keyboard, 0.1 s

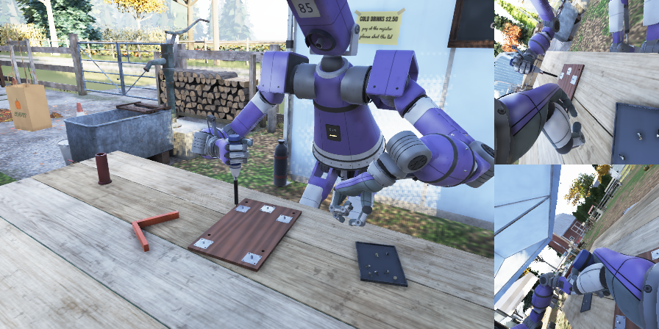R 28 291 904, 98 -5 -19, -19 -1 -98, 0, tips 34 65 102, 20 38 68, 5 37 67, -9 34 61. L 232 418 703, -27 90 -33, 63 -10 -77, 4, tips 17 -33 106, 18 -61 108, 7 -43 74, -10 -40 66. Base. Camera 498, 0 35 94, 100 0 0

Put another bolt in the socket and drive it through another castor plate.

R> f1 index 1 0 0 L> d2 f1 s4 i2 q7 l1
